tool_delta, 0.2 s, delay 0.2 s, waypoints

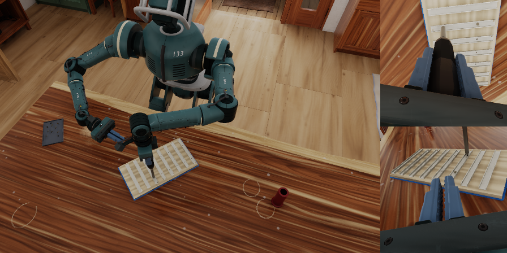R -314 990 681, 87 17 -47, -47 -1 -88, 5. L -167 896 531, 0 100 -1, -20 1 98, 28. Base. Camera 1072, -1 80 61, 100 1 0

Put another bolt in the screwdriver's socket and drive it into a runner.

R499500500500500500502 L499504502499500500472 B500500500
